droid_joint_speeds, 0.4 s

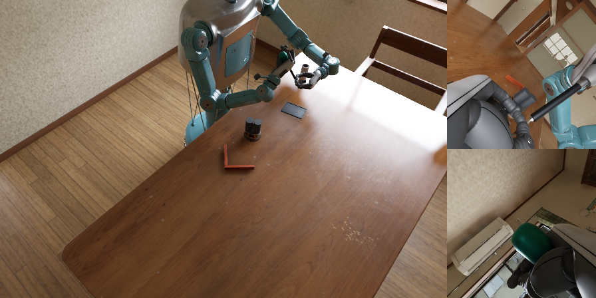R joints 25 5 -21 108 130 -52 5, 391 8 1126, -58 67 46, 81 40 43, 0, tips 10 52 118, 20 35 117, 6 40 75. L joints 48 24 -34 74 118 -85 15, 446 54 933, -80 -59 -4, -59 78 20, 0, tips 18 -41 106, 19 -53 107, 7 -45 63. Torso joints 251. Base. Camera 1017 -1137 2031, -40 47 -79, 76 65 1

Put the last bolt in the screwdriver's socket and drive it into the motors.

[0.00, 0.00, 0.00, 0.00, 0.00, 0.00, 0.00, 1.00, 0.000, 0.000, 0.000, 0.000, 0.000, 0.000, 0.000, 0.000, 0.000, 0.12, 0.14, -0.10, 0.25, -0.25, 0.07, 0.25, 1.00, -0.001, 0.007, 0.005, 0.000, -0.006, 0.004, 0.000, 0.000, 0.004, 0.000, 0.000, 0.000, 0.000]
